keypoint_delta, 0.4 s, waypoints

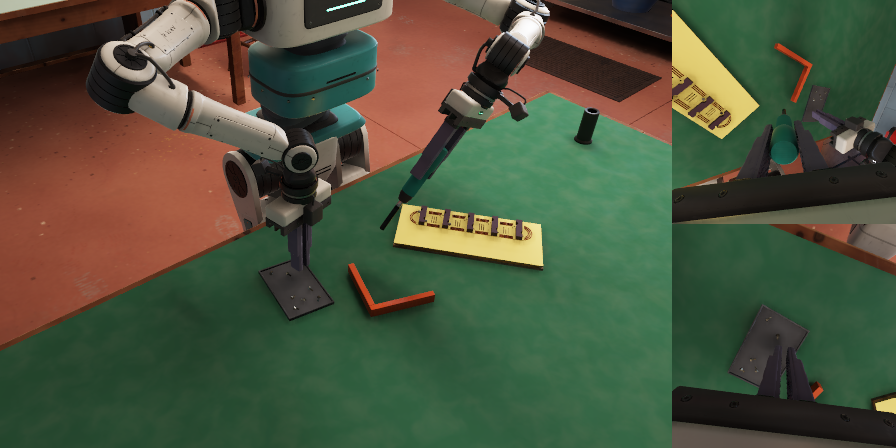R -59 810 878, -1 100 1, 65 0 76, 9. L 178 652 966, -50 85 -17, -53 -46 -71, 35. Base. Camera 854, 1 63 78, 100 -1 0

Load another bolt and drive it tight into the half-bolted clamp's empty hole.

R486509494499499494503499502 L486517482472465494451469476 B500500500
